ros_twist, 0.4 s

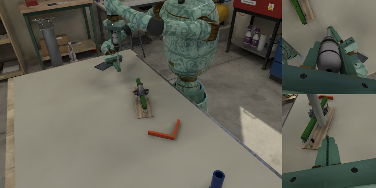R 522 -50 120, 0 92 -38, 100 0 0, 2. L 521 -39 310, 1 1 -100, 65 -76 0, 36. Base. Camera 908 1126 779, -34 -75 -57, -90 44 -5

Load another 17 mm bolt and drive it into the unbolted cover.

right_twist: {linear: {x: 0.000, y: 0.001, z: 0.016}, angular: {x: 0.00, y: 0.00, z: 0.00}}
right_gripper: {position: 0.000}
left_twist: {linear: {x: 0.000, y: 0.000, z: 0.000}, angular: {x: 0.00, y: 0.00, z: 0.00}}
left_gripper: {position: 0.001}
cmd_vel: {linear: {x: 0.000, y: 0.000}, angular: {z: 0.000}}
